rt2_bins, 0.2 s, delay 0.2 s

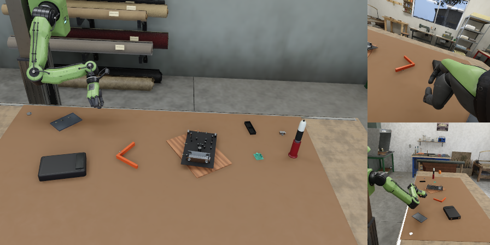R 428 -508 892, 32 -18 -93, -7 -98 16, 3, tips 17 34 107, 18 60 107, 6 44 74, -10 40 66. Base. Camera 864 -2012 1953, 1 80 -60, 100 3 4

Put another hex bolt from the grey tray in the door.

0 97 136 111 127 139 133 246 128 128 128 128 128 128 128 128 128 128 128 128 128 128 128
